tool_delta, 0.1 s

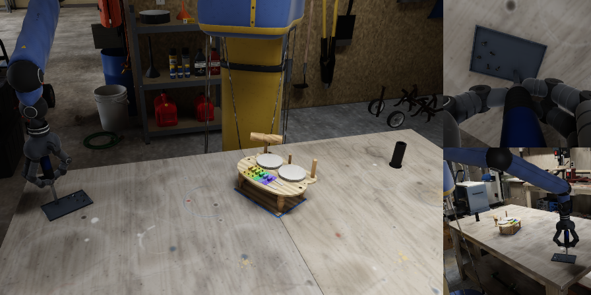R -568 690 982, -4 100 -1, -61 -3 -79, 11, tips 0 -19 157, 15 15 159, -15 14 160. Base. Camera 793, 0 50 87, 100 0 0

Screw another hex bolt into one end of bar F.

R507506500499501481490t500516489i500486492m500491497 B500500500
